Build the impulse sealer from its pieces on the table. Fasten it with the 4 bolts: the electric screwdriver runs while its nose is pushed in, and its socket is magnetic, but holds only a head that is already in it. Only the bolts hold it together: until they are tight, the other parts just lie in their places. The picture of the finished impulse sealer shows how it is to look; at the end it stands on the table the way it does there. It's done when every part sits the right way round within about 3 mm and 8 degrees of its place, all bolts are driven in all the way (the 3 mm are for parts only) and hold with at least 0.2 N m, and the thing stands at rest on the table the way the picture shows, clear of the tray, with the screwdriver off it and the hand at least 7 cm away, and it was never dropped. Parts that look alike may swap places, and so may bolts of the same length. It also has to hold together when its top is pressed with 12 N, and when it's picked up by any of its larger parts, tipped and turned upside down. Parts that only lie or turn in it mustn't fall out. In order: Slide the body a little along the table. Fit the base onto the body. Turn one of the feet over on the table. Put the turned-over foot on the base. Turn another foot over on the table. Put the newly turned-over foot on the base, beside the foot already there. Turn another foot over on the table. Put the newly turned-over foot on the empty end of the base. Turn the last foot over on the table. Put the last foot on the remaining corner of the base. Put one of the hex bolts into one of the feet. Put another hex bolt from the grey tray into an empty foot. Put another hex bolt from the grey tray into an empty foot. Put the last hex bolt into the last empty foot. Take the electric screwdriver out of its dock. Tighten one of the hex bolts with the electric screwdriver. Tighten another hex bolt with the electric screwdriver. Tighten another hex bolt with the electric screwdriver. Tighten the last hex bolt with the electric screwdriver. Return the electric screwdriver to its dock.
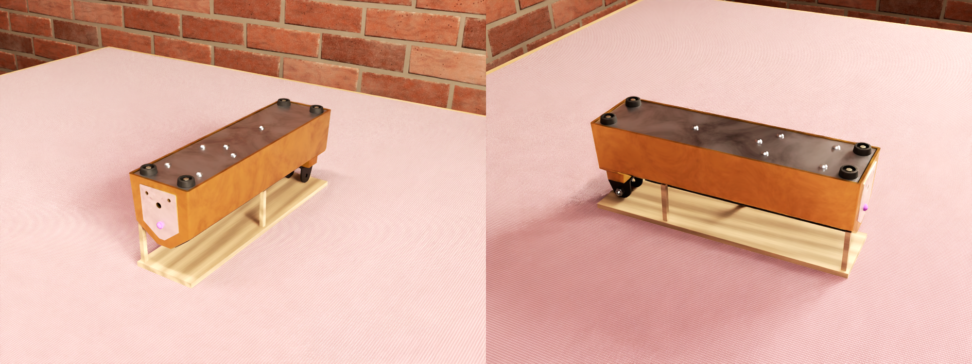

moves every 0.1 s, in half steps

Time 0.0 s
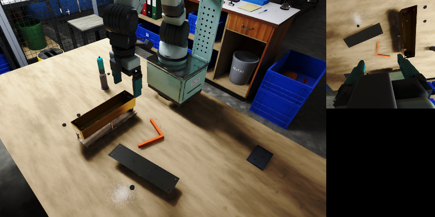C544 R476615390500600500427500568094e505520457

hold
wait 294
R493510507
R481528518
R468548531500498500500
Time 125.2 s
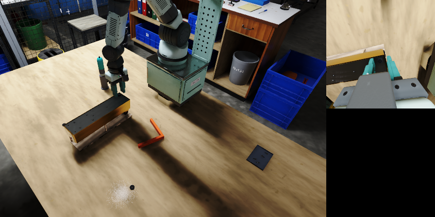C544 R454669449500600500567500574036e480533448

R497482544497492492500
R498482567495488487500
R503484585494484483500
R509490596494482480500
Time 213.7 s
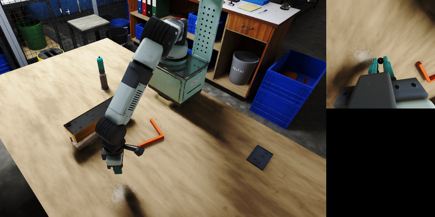C544 R465685354500600500492500600018e500573406

R422456556500464500500e453458530
R422458556501464501500
R420458556501462501500
R417460556501462499500
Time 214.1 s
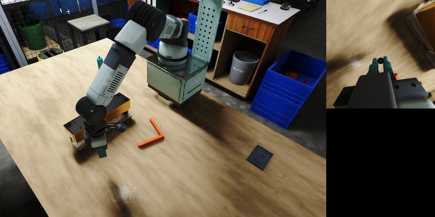C544 R449676366499600500465500594018e490564413

R414458556501462499500
R414458556500464500500
R420466556500464500500
R421472555500466500500
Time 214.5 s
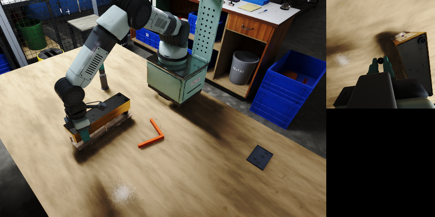C544 R431667378500600500441500581018e478559422

R432482546500470500500
R446490537501476501500
R468498522501486501500
R486500512500494500500
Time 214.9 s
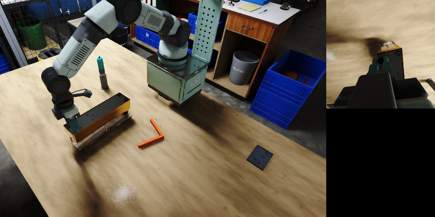C544 R419665386500600500428500569018e470558428

R496502504
hold
hold
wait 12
R500500500500498500500
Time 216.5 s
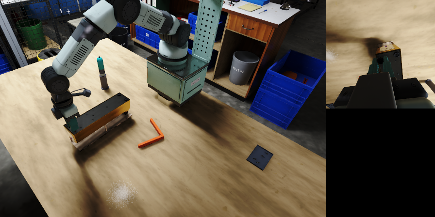C544 R418665387500600500427500569018e470558428

hold
hold
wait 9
R500502500
R501506501
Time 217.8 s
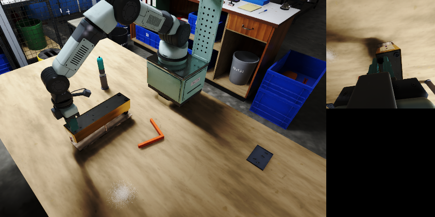C544 R418665387500600500427500568018e470559428

R501508501
R501510501
R500510500
R501512501
